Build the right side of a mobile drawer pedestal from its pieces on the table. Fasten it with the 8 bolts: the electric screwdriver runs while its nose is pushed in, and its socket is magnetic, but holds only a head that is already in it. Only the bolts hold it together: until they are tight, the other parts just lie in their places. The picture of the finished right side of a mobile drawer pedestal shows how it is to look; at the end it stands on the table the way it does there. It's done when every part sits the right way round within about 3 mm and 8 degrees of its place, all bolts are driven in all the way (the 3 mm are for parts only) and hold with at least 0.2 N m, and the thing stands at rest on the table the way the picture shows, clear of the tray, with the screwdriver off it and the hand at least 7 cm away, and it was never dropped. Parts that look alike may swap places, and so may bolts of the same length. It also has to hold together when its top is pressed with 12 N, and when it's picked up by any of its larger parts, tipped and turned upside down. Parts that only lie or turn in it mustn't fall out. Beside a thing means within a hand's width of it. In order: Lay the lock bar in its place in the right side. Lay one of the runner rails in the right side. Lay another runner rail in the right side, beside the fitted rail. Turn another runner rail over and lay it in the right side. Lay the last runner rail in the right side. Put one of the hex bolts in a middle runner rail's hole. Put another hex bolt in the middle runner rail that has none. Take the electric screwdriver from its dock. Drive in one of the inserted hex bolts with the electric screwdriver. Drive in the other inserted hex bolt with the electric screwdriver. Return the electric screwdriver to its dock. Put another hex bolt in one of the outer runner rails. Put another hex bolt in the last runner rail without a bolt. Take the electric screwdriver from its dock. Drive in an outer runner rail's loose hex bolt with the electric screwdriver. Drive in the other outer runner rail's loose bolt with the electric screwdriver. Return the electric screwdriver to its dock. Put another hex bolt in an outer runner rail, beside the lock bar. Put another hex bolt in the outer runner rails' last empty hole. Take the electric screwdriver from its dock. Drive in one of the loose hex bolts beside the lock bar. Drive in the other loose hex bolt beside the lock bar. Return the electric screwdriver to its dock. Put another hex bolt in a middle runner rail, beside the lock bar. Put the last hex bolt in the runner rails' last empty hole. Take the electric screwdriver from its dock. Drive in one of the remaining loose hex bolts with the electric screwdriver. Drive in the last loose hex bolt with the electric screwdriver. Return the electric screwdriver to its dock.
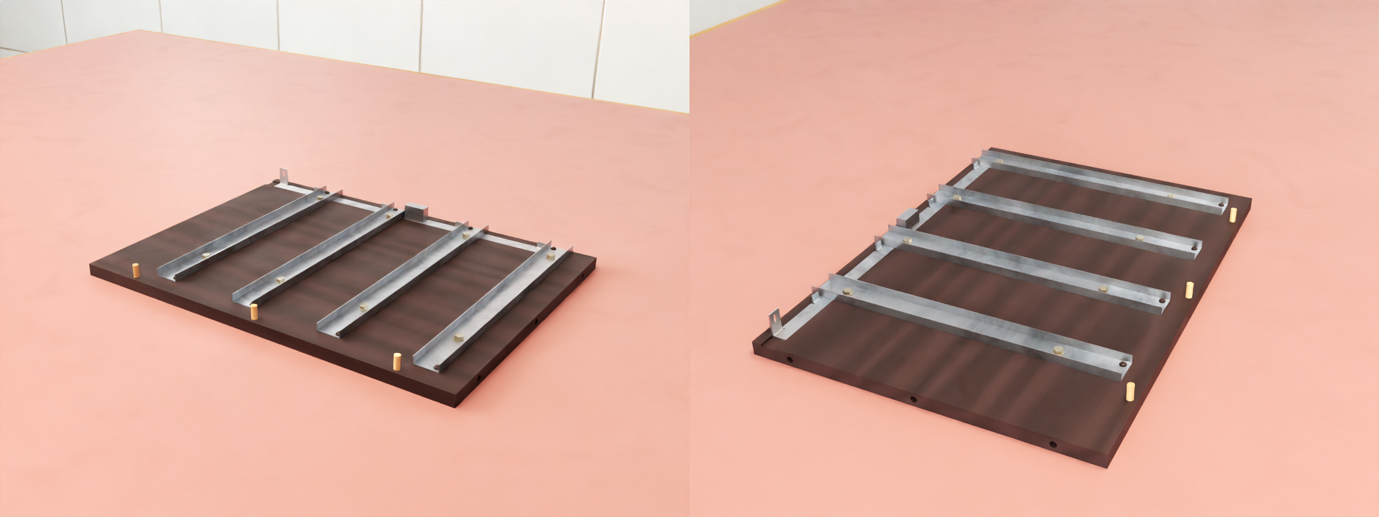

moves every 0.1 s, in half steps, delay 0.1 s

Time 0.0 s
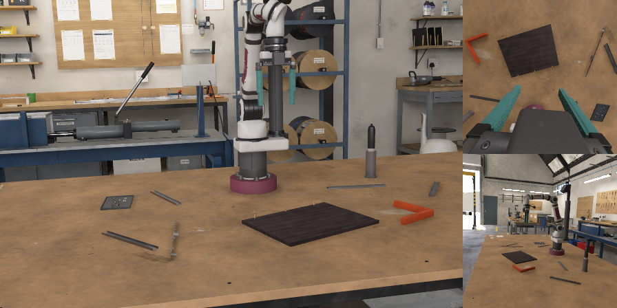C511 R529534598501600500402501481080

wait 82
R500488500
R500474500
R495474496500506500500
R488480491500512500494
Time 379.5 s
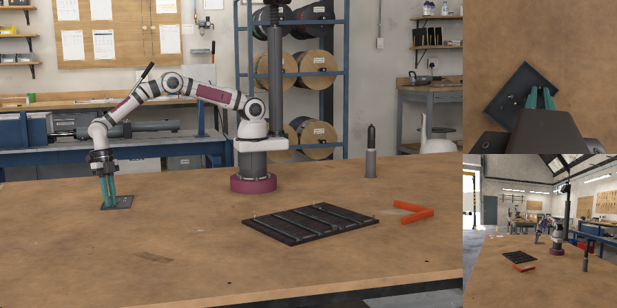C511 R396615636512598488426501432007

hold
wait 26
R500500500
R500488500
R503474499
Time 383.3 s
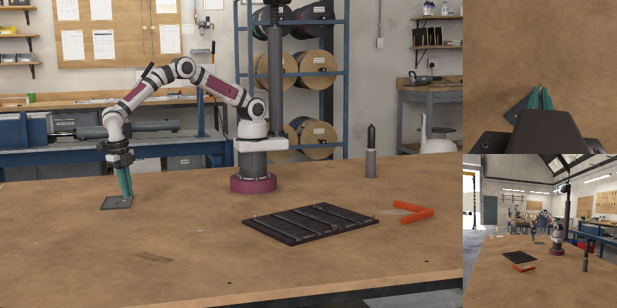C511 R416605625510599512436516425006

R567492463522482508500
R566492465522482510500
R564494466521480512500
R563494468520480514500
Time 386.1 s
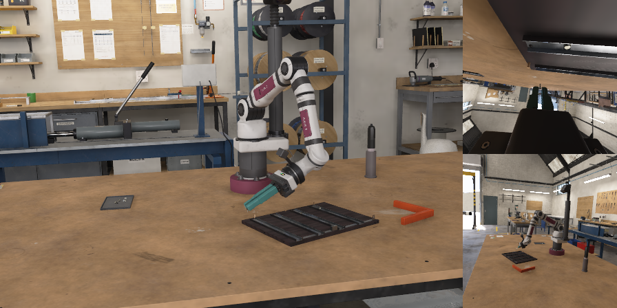C511 R508603581419546464543504410006

R537518486492484499500
R522522493496490499500
R510520495
R503514499
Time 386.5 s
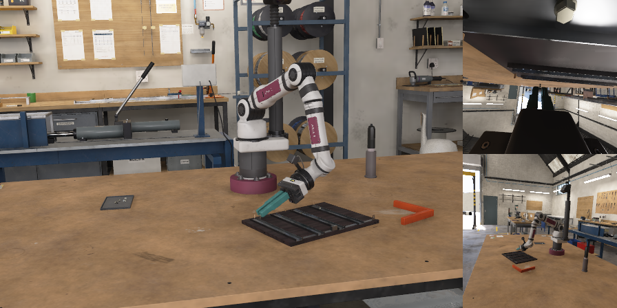C511 R515608578423543453552499415006

R500506500
hold
hold
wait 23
R498502499501500498500
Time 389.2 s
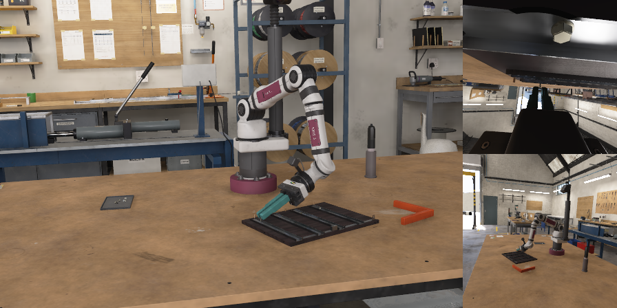C511 R515609578423543453552499415006

R498504499507500494500
R500504500507500494500
R500504500
R500504500
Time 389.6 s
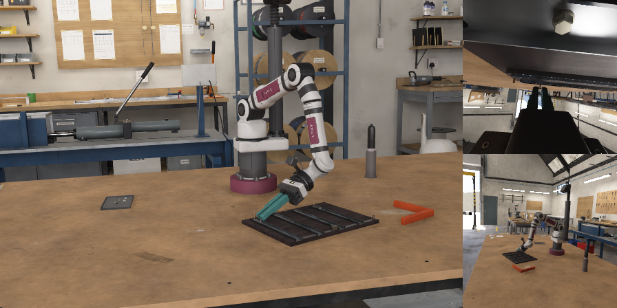C511 R515610578425547454552500415006

R500504500
R500504500
R500504500
hold
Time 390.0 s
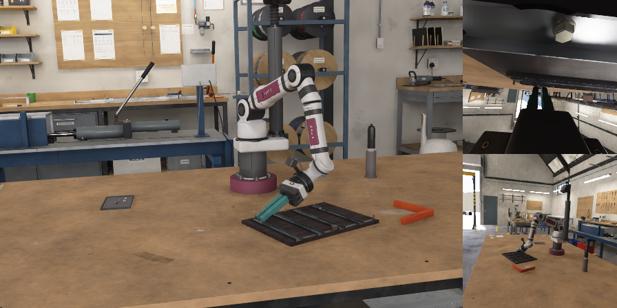C511 R515611578425547454552500415006

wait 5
R500502500
R500502500501500503500
R500502500502500505500
R500502500
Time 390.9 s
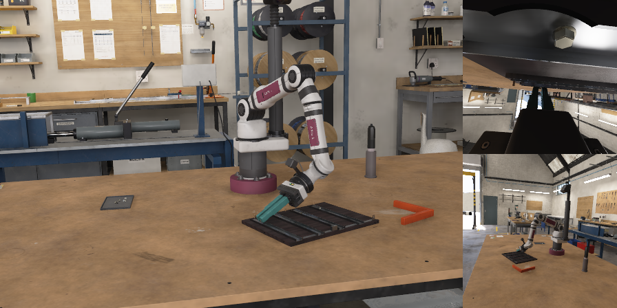C511 R515611578424547454552501415006

R500504500
hold
R500502500
hold
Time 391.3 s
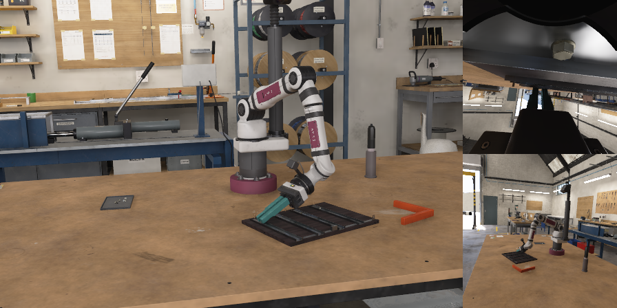C511 R515612578424546454552502415006

hold
hold
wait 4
R500502500497500501500
R500502500496500500500
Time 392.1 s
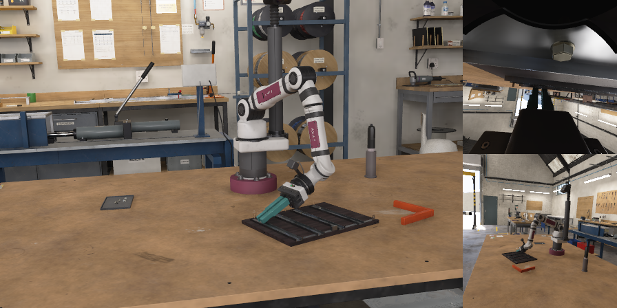C511 R515612578424546454552502415006

R500502500496500500500
hold
R500500500498500499515
R500500500498500499505
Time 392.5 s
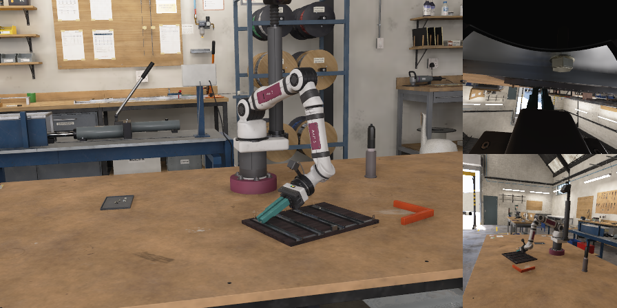C511 R515612578424544453552499415006

R500500500500500500500
hold
hold
hold
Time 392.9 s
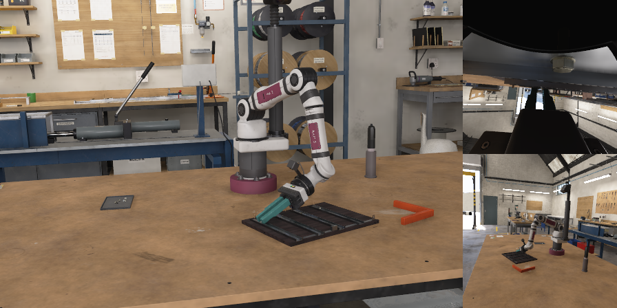C511 R515612578423544453552499415011

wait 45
R500492500
R500480500
R507468503503500499504
R521458506507500498500
R543458512512498496500
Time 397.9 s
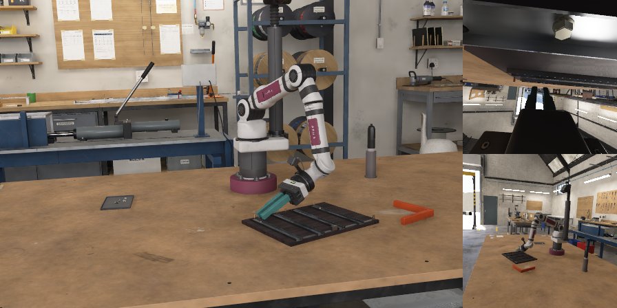C511 R516606578424545453552500415013

R567466521519498494500
R584472527524496492500
R588474533525496490500
R587476535526496488504
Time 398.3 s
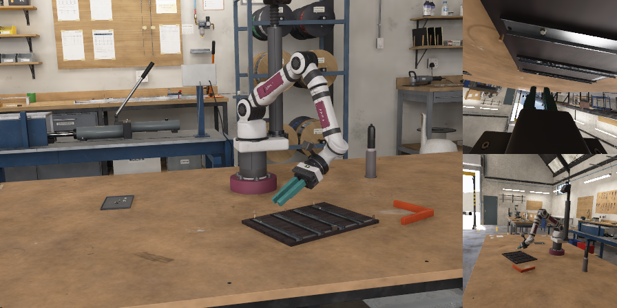C511 R529600583427554457555509417015

R586478538526496488500
R585478540528494489503
R584478544528494489500
R583478548526494488500
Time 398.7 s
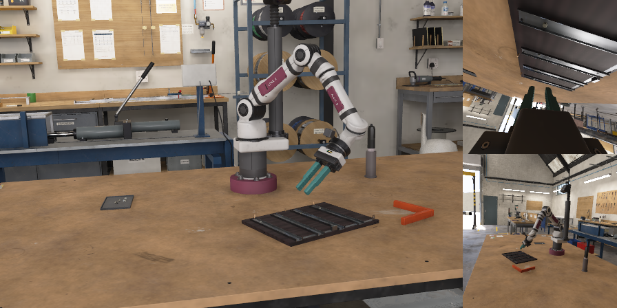C511 R548594592433566466559520422022

R580480549524492488500
R579482553526492486505
R575480556526492486500
R575482558525492486500
